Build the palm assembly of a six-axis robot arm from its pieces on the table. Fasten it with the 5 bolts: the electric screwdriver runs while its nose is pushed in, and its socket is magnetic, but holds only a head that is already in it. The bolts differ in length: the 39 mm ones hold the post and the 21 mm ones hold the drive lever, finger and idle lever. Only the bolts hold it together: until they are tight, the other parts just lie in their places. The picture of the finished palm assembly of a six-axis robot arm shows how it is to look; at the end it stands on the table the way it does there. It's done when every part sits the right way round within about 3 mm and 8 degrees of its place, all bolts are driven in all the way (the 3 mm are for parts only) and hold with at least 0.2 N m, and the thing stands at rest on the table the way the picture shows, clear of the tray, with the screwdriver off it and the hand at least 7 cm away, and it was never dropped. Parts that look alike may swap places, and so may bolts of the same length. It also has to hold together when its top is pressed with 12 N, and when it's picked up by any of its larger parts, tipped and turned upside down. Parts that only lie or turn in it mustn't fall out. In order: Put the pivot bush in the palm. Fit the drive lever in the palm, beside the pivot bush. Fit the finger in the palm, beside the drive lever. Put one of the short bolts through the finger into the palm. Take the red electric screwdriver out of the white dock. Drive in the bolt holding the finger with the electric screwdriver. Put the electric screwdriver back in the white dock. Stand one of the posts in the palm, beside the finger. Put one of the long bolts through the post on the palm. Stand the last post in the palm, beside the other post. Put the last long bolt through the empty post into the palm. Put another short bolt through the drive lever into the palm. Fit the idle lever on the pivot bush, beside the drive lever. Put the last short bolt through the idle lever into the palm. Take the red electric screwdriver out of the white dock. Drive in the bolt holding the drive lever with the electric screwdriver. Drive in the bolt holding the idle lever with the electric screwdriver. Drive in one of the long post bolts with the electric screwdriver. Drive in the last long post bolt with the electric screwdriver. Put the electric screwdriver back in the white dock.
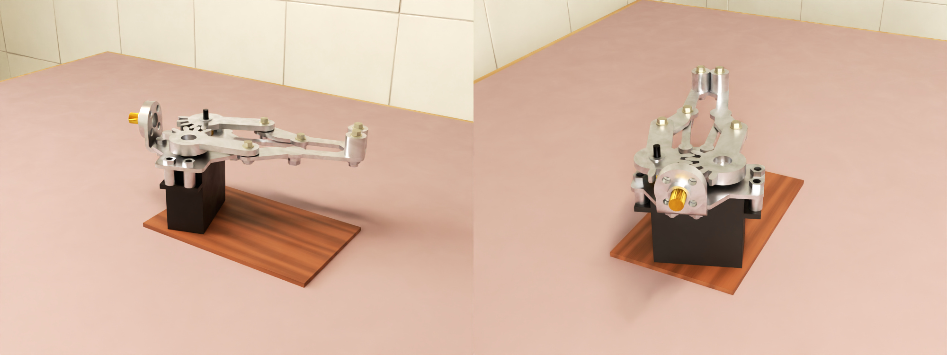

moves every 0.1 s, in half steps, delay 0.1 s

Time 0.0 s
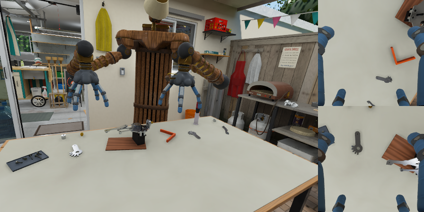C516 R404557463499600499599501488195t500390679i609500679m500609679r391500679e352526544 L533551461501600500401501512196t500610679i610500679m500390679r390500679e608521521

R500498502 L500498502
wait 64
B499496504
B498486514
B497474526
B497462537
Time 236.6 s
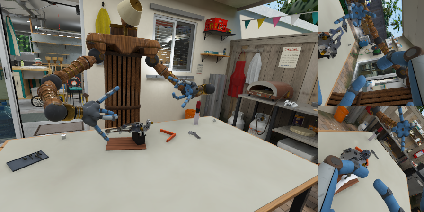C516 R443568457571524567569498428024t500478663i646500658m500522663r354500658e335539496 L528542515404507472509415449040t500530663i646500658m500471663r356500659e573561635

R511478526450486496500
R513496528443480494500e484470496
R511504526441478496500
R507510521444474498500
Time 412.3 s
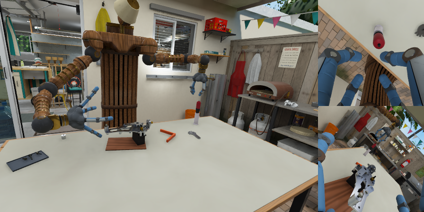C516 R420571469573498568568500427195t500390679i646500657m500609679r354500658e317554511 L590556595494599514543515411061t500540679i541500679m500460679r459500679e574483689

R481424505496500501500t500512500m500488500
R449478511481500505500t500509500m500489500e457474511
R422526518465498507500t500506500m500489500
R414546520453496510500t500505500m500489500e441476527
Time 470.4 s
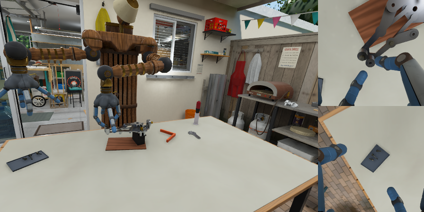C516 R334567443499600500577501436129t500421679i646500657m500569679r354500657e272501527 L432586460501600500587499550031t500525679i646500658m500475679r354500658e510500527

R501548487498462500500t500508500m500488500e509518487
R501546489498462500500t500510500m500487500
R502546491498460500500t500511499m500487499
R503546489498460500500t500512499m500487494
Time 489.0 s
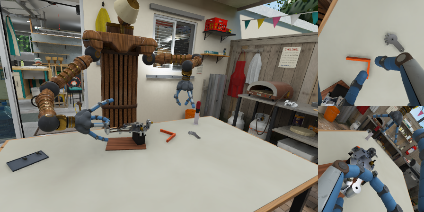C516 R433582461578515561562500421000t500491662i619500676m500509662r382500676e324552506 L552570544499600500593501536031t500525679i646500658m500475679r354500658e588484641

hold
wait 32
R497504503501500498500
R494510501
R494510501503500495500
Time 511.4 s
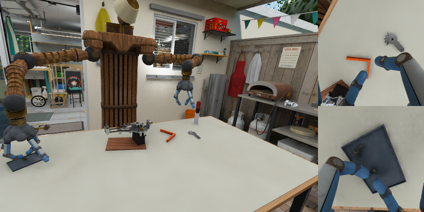C516 R336624427499600501472501404016t500482663i646500658m500518663r354500658e289509509 L552570544499600500593501536031t500525679i646500658m500475679r354500658e588484641

R500512500e509504494
R500510502
R500506502
R500504502
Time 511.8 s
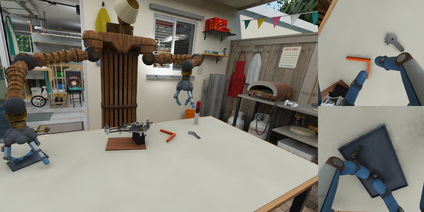C516 R336627426499600501472501404016t500482663i646500658m500518663r354500658e290511508 L552570544499600500593501536031t500525679i646500658m500475679r354500658e588484641

hold
hold
Rt500503500m500497500
Rt500505500m500495500
Rt500505500m500495500
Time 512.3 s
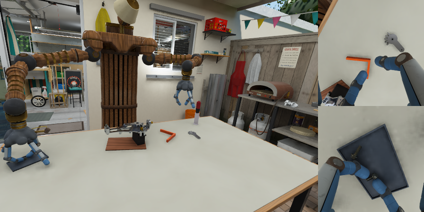C516 R336628426499600501472501404015t500483663i646500658m500517663r354500658e290512508 L552570544499600500593501536031t500525679i646500658m500475679r354500658e588484641

Rt500505500m500494500
Rt500505500m500494500
Rt500505500m500494500
Rt500501499m500499499
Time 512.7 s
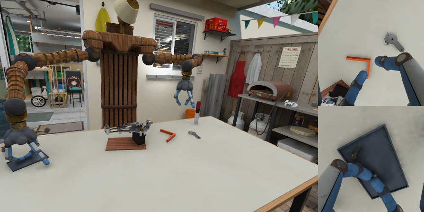C516 R336628426499600501472501404001t500489663i646500658m500510664r354500658e290512508 L552570544499600500593501536031t500525679i646500658m500475679r354500658e588484641

Rt500503497i498500501m500495495r502500502
Ri496500503r506500505
Rt500504497i494500505m500494496
Ri494500505m500493496r506500504
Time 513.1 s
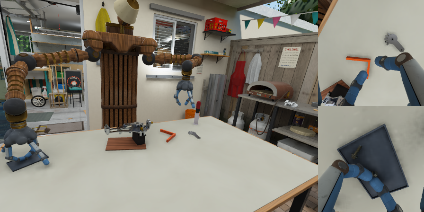C516 R336628426499600501472501404000t500491663i643500659m500509663r356500660e290511508 L552570544499600500593501536031t500525679i646500658m500475679r354500658e588484641

Rt500505497i493500505m500493495r507500505
Rt500505496i492500506m500492494r508500506
Rt500506496i492500505m500491494
Rt500506495i493500505m500490493r507500505
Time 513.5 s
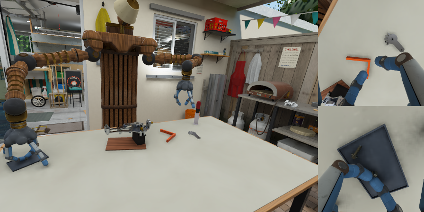C516 R336628426499600501472501404000t500491663i635500666m500509663r365500666e290511508 L552570544499600500593501536031t500525679i646500658m500475679r354500658e588484641

Rt500507495i493500504r506500504
Rt500507494i494500504m500489491r505500503
R498494500t500508494i494500504m500488491r505500503
R498490500i493500504m500487490r505500503
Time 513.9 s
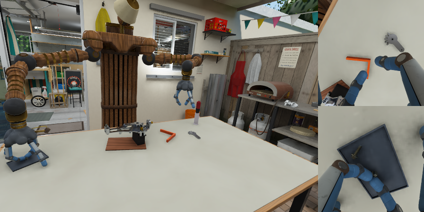C516 R336628426499600501472501404000t500491663i629500670m500509663r371500670e290511508 L552570544499600500593501536031t500525679i646500658m500475679r354500658e588484641

R500486502t500509493i494500503r506500503
R500484502i495500502m500486489r505500502
R500482502t500509492i495500502r505500502
R499484502i495500502r505500502
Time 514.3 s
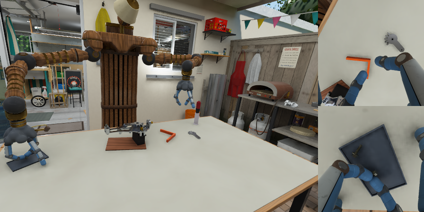C516 R336625426499600501472501404000t500491663i621500674m500509663r378500674e289510509 L552570544499600500593501536031t500525679i646500658m500475679r354500658e588484641

R499486502r504500502
R500490502r504500502
Ri499500501
Ri499500501
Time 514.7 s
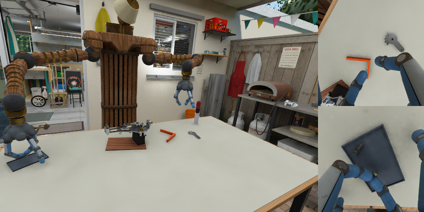C516 R336622426499600501472501404000t500491663i617500676m500509663r383500676e289509509 L552570544499600500593501536031t500525679i646500658m500475679r354500658e588484641

hold
hold
hold
R500504502
R500512502
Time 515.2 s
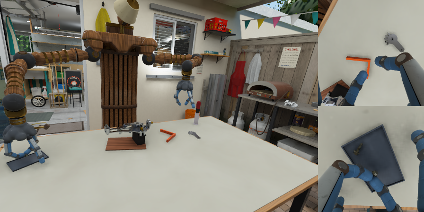C516 R336623426499600501472501404000t500491663i616500677m500509663r384500677e289509509 L552570544499600500593501536031t500525679i646500658m500475679r354500658e588484641

R500516502
R498516500
R498512500
R499508502e507502494
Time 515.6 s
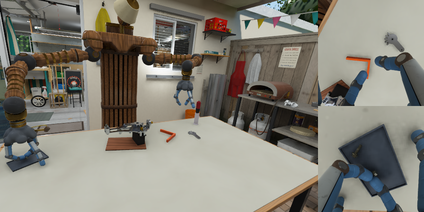C516 R336626426499600501472501404000t500491663i616500677m500509663r384500677e290511509 L552570544499600500593501536031t500525679i646500658m500475679r354500658e588484641

R500508502
R500508502t500508494m500488491
Rt500503497m500495496
Rt500499500i500500501m500501500
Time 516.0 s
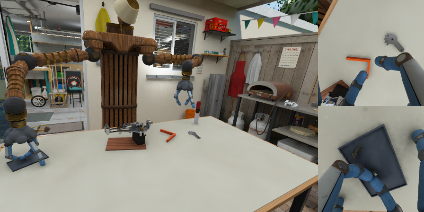C516 R336626426499600501472501404000t500491663i617500677m500509663r384500676e290511508 L552570544499600500593501536031t500525679i646500658m500475679r354500658e588485641

Ri500500501
Rt500498500i499500500m500502500
Rt500497500i501500499m500503500
Rt500496500m500504500
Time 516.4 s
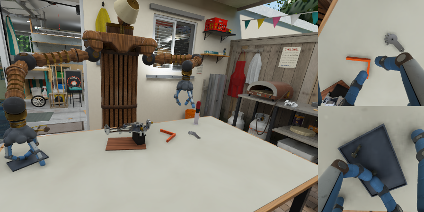C516 R336626426499600501472501404001t500489663i617499677m500510663r384500676e290511509 L552570544499600500593501536031t500525679i646500658m500475679r354500658e588485641

Ri500501500
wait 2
Rm500501500
R500510502
R500512502
Ri499501500
R501512504t500502500i522501487m500498500r477501487
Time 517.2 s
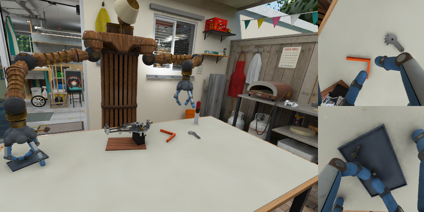C516 R336626426499600501472501404009t500486663i617500676m500514663r383499676e290511508 L552570545499600500593501536031t500525679i646500658m500475679r354500658e588485641

Rt500505500i529500481m500495500r471501481
Rt500505500m500495500
R500500500t500505500m500494500r490500491
Rt500501499m500498499
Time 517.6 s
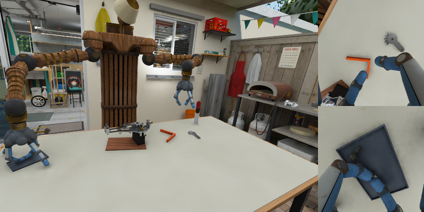C516 R336628426499600501472501404001t500490663i644500659m500511663r360500663e290512508 L552570544499600500593501536031t500525679i646500658m500475679r354500658e588485641

Rt500504496i497500503m500493494r497500497
Rt500507493i493500506m500488489r501500501
Rt500508493i492500506m500487489r505500504
Rt500508494i492500506m500489492r506500504
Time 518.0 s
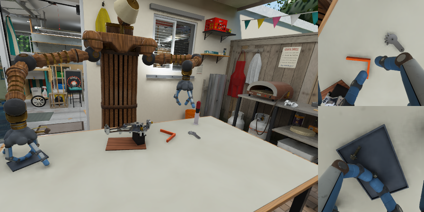C516 R336628426499600501472501404000t500491662i641500662m500509662r362500664e290512508 L552570544499600500593501536031t500525679i646500658m500475679r354500658e588485641

Ri492500506m501488491r506500504
Ri492500505r506500504
Ri492500505r508500505
Ri492500505r508500505
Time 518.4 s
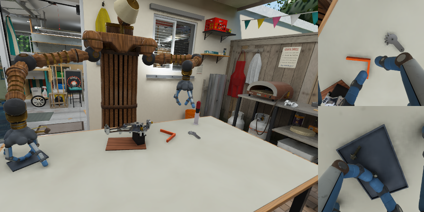C516 R336628426499600501472501404000t500491662i631500668m500509662r368500669e290512508 L552570544499600500593501536031t500525679i646500658m500475679r354500658e588485641

Ri492500505r508500505
Ri492500505
Ri492500505r507500504
Rt500508494i492500505r506500503
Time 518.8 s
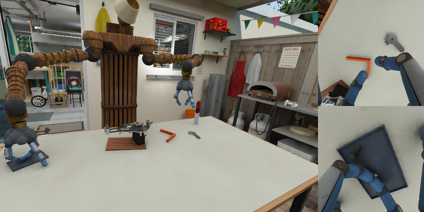C516 R336628426499600501472501404000t500492662i629500670m500509662r371500671e290512508 L552570544499600500593501536031t500525679i646500658m500475679r354500658e588485641

Ri492500505
R499502502r507500504
R499498502i493500504r509500505
R500494502i494500503
R500488502
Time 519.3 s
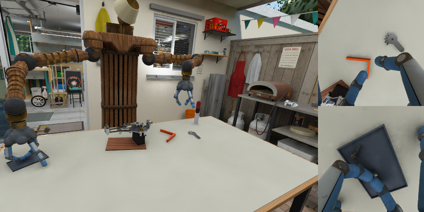C516 R336627426499600501472501404000t500492662i626500672m500509662r375500672e290511508 L552570544499600500593501536031t500525679i646500658m500475679r354500658e588485641

R500484502i495500503r506500503
R499482502i495500503r504500502
R499484502r503500501
R500488502i498500501r503500501
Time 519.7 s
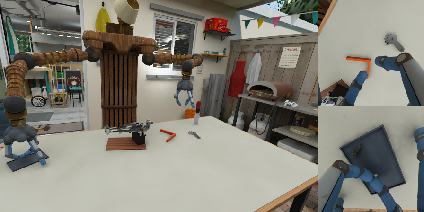C516 R336625426499600501472501404000t500492662i621500675m500509662r381500676e289510509 L552570544499600500593501536031t500525679i646500658m500475679r354500658e588485641

R500492502
R500494502
hold
hold
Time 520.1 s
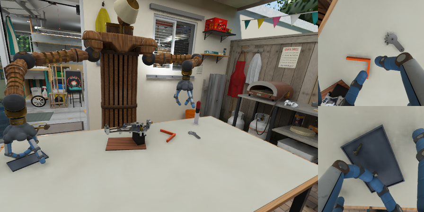C516 R336623426499600501472501404000t500492662i619500676m500509662r384500677e289509509 L552570544499600500593501536031t500525679i646500658m500475679r354500658e588485641

hold
hold
hold
hold
hold
hold
hold
hold
hold
hold
hold
hold
hold
hold
Rt500508493
hold
hold
Rm500489491
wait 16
Rm500489492
hold
hold
R500490502
R501474504
R513460511499500496500e491476504
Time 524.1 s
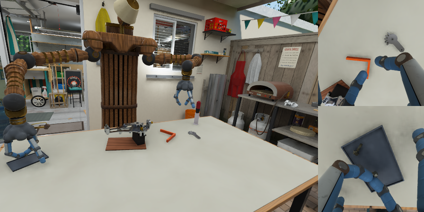C516 R336622426499600501472501404000t500492662i619500676m500509662r384500677e289509509 L552570544499600500593501536031t500525679i646500658m500475679r354500658e588485641

R535452524496500491500
R552452536494500485500
R565462545495500481500e472496530
R570470550494500477500
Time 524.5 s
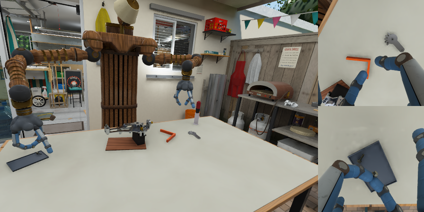C516 R343613431505600498472500404000t500492662i619500676m500509662r384500677e284504513 L552570544499600500593501536031t500525679i646500658m500475679r354500658e588485641

R570476548494500477500e473514532
R566482547494500477500
R563482544494500477500
R560482543494500477500e482526534
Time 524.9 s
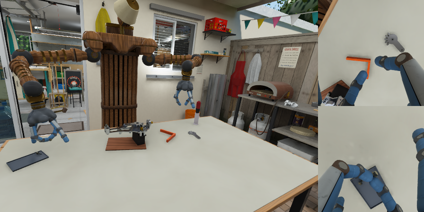C516 R359608441521597493472500404000t500492662i619500676m500509662r384500677e277506520 L552570544499600500593501536031t500525679i646500658m500475679r354500658e588485641

R558484541494500477500
R555484538494500475500
R555486538494500475500e484538535
R553484538492500477500
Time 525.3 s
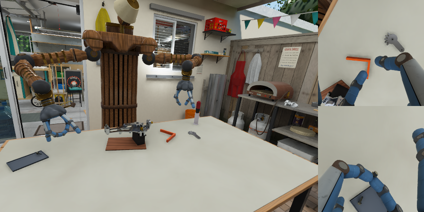C516 R374603451540591488472500404000t500492662i619500676m500509662r384500677e273512528 L552570544499600500593501536031t500525679i646500658m500475679r354500658e588484641

R552484541492500477500
R553484540494500477500
R551486539494500477500e494542533
R551488537492500477500
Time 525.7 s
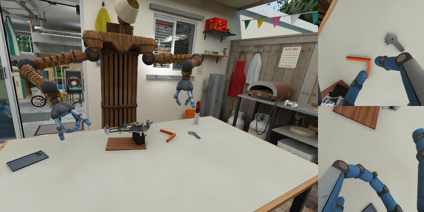C516 R387600459555582484471500404000t500492662i619500676m500509662r384500677e270520537 L552570544499600500593501536031t500525679i646500658m500475679r354500658e588484641

R553486538492500477500
R553484538494500477500
R552486536494500477500e504546532
R551486539494500477500
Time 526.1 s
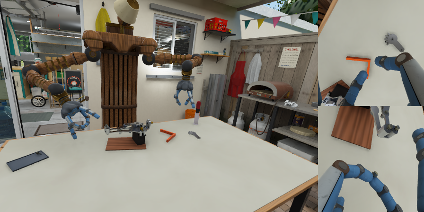C516 R399596467568571479471500404000t500492662i619500676m500509662r384500677e269531545 L552570544499600500593501536031t500525679i646500658m500475679r354500658e588485641

R553486538492500477500
R553486538492500477500
R555486540492498477500
R557486539493500479500
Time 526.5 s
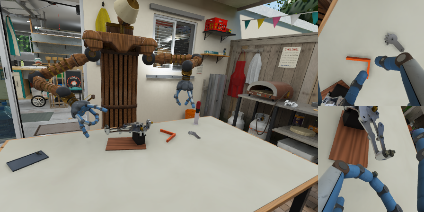C516 R411593475578557476471499404000t500492662i619500676m500509662r384500677e271542553 L552570544499600500593501536031t500525679i646500658m500475679r354500658e588484641

R558484541495500479500
R560484543494500477500
R566486539492500477500e531554523
R573488537492500477500e533544502
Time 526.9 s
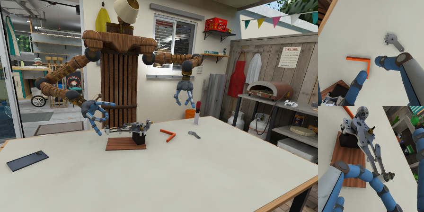C516 R425589484587542473471500404000t500492662i619500676m500509662r384500677e276554560 L552570544499600500593501536031t500525679i646500658m500475679r354500658e588484641

R582494531494500477500e538540486
R584500522495500479500
R581506508496500483500
R569508497497500486500
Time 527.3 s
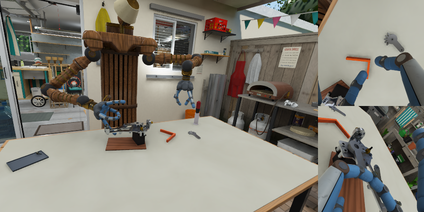C516 R443588489592526472471500404000t500492662i619500676m500509662r384500677e285565560 L552570544499600500593501536031t500525679i646500658m500475679r354500658e588484641

R549508492
R527506493
R510502498
hold
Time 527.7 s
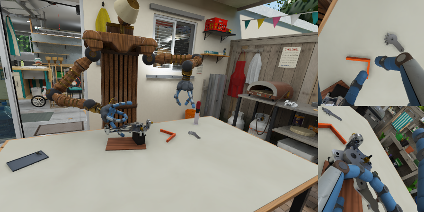C516 R453590488593522472471500404000t500492662i619500676m500509662r384500677e296574558 L552570544499600500593501536031t500525679i646500658m500475679r354500658e588484641

hold
hold
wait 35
R498504500
R498510500
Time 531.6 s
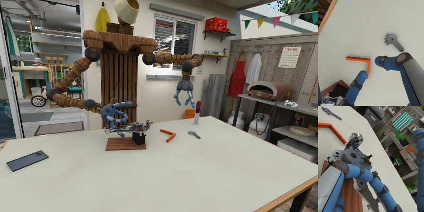C516 R453590488593522472471500404000t500492662i619500676m500509662r384500677e296574558 L552570544499600500593501536031t500525679i646500658m500475679r354500658e588485641

R498512500
R497510503
R497508503
R498506500
